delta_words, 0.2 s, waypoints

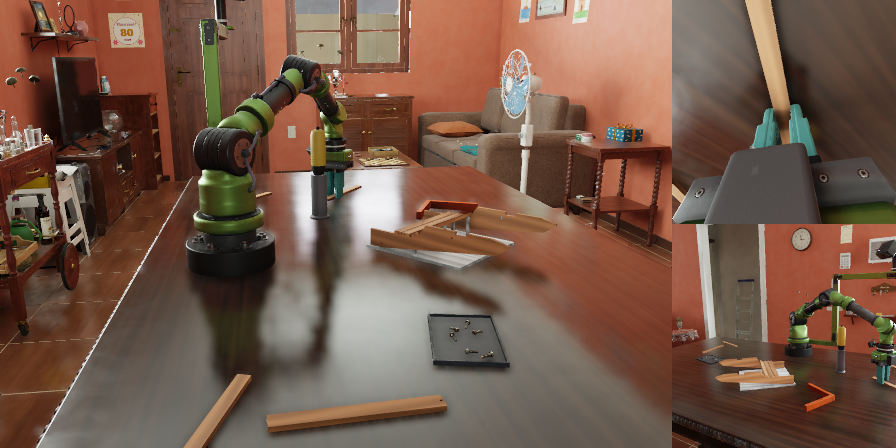R -8 364 1645, 0 100 0, 87 0 -49, 17. Camera 382, 0 27 96, 100 2 0

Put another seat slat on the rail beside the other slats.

R right 1 up 22 near 1 cw 1 close 16
